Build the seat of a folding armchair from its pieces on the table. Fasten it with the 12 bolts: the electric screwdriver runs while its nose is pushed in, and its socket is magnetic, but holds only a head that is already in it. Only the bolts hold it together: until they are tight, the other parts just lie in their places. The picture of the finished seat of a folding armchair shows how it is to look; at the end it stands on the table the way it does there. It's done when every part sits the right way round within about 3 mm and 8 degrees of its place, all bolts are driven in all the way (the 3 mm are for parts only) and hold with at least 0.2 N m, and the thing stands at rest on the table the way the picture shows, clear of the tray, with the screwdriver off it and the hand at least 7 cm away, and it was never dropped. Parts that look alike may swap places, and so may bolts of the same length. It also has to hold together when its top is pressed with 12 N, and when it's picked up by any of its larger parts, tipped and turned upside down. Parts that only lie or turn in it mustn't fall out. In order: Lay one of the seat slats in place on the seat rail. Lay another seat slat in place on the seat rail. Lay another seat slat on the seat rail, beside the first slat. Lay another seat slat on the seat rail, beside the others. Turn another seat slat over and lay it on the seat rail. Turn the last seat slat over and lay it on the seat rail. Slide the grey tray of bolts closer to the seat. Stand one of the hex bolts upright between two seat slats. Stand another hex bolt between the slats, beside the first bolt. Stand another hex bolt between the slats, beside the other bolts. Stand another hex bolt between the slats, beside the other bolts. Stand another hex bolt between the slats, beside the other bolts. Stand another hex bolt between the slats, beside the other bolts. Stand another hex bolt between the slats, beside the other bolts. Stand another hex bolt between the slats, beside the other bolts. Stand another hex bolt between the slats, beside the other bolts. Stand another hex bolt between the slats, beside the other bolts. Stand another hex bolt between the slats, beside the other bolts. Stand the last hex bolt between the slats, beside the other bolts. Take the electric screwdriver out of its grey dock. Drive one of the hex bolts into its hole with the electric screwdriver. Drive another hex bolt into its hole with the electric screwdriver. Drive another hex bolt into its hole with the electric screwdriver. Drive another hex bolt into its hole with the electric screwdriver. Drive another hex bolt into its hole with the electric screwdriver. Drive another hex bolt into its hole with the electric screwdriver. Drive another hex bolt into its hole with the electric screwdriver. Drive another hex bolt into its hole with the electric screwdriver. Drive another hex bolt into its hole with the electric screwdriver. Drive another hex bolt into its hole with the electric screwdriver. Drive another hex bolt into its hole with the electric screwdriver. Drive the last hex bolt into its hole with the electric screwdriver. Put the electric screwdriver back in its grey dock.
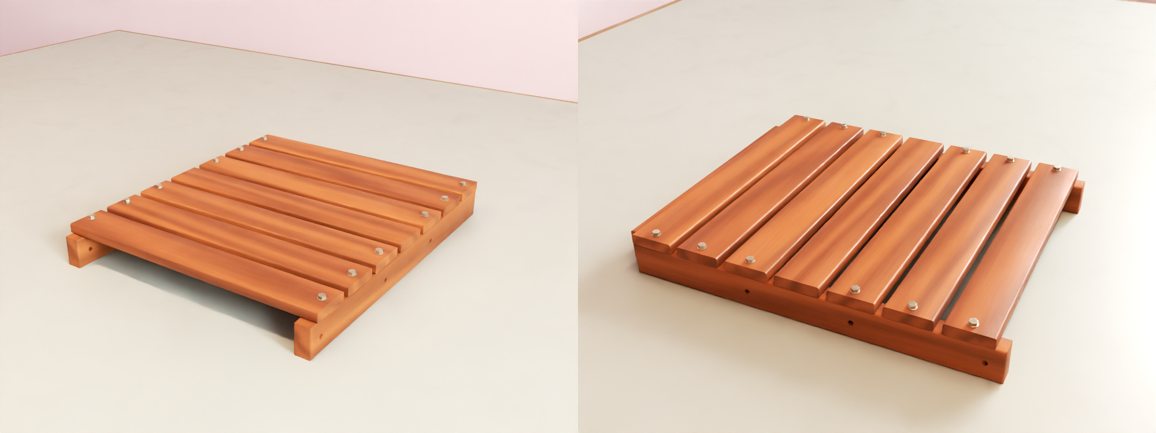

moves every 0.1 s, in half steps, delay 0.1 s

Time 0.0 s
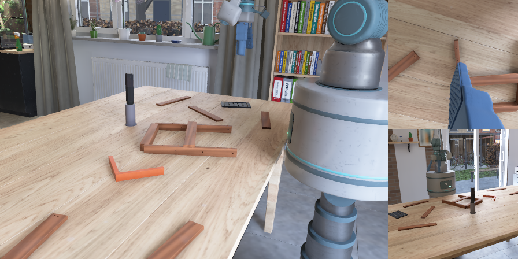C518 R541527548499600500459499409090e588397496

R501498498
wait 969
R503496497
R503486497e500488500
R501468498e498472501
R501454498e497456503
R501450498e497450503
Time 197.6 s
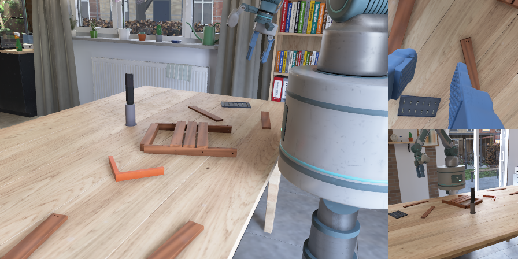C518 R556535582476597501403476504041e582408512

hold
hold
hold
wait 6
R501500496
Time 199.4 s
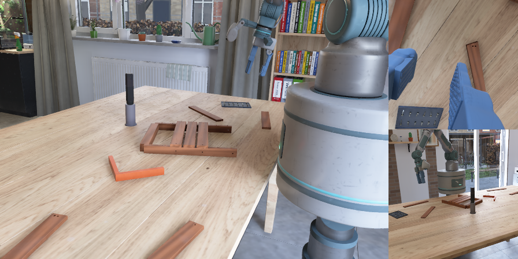C518 R556552582476597501403476504041e582424513

R503568497e502586492
R503568497e502592486
R501568496e503596480
R501564498e502598476
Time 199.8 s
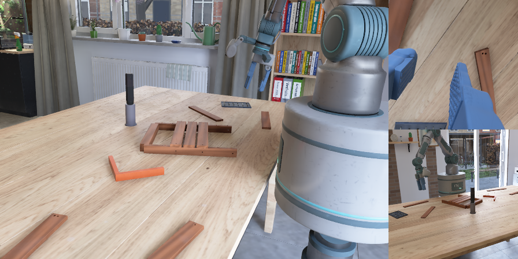C518 R556568582476597501403476504041e582436516

R501556498e504598470
R501550498e505594466
R501542496e506588462
R501532496e506580462
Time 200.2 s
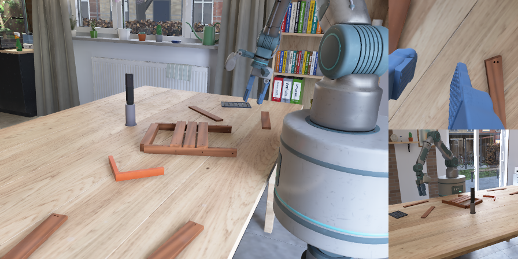C518 R556580582476597501403476504041e581447517

R501522498e506568462
R501510498e505554466
Re504540470
Re504528478
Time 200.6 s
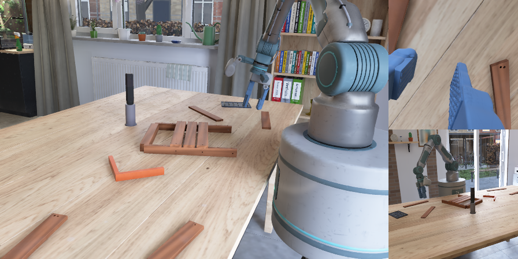C518 R556583582476597501403476504041e582454514

hold
hold
hold
hold
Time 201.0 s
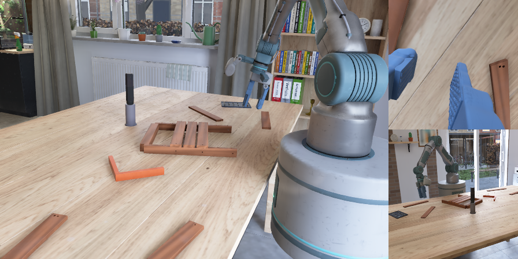C518 R556583582476597501403476504041e582455512

hold
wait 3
R506498500500502500500
R515496506501504498508
R531496515499506496500
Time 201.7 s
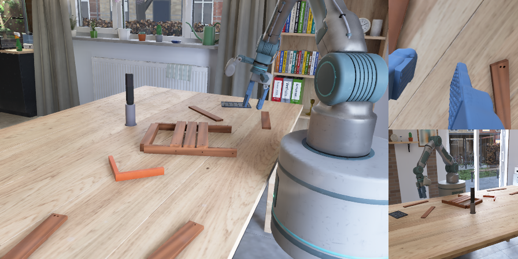C518 R557583583476597501403476505041e583456512

R549494520500510494500
R560498525500514494500
R561504527500514492500
R554516523500512492500
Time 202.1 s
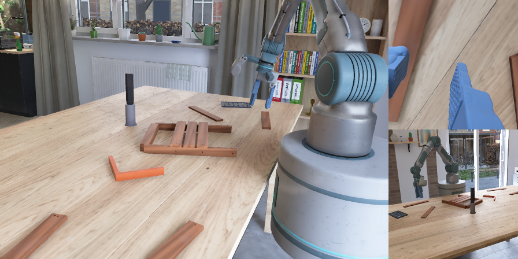C518 R567583588480598502403480513049e587458515

R539526517502510494500
R525532509
R512532501501502498500
R504526499
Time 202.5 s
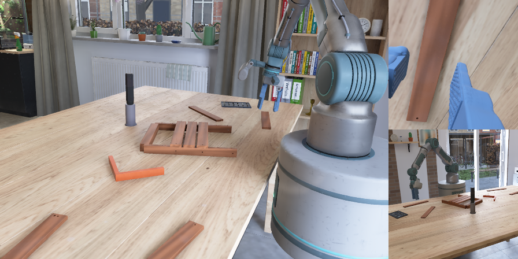C518 R575589592483599503403483519049e589462519

R500516500
R501506498
hold
hold
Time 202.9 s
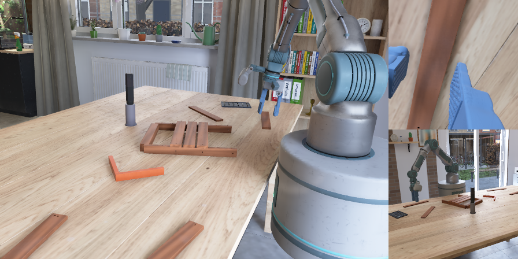C518 R575593592484599503403484519049e589463520

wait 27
R501498498500500500492
R501500498
R501504498500498500500
R501506496
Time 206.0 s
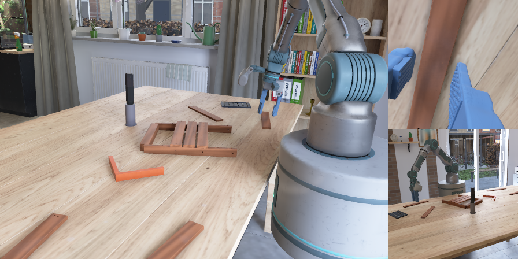C518 R575593592484599503403484518042e589464521

R501506496
R503506497
R503506497
R503506497
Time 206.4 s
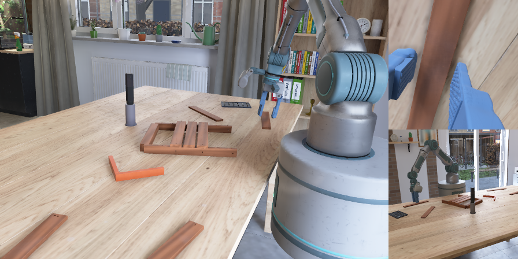C518 R575596591484599503403484518041e589465521

R503506497
R501506498
R499508498
R499508498
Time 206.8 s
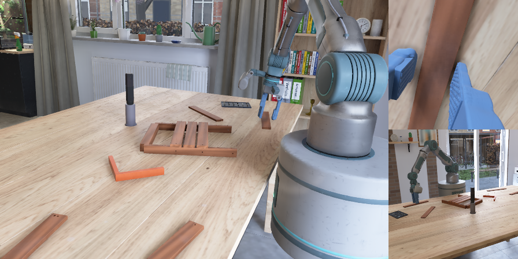C518 R575598591484599503403484518041e589466522

R501508498
R502506499
R502506499
R501496498
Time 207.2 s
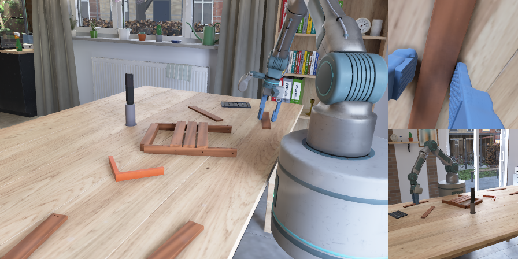C518 R575599591484599503403484518041e589467523

hold
hold
hold
hold
hold
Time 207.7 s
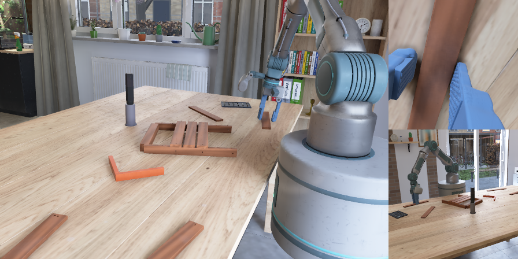C518 R575599591484599503403484518041e589467523

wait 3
R501498498500500500495
R501500498
R501504498
R501504498501498502506
R501502498501498502500
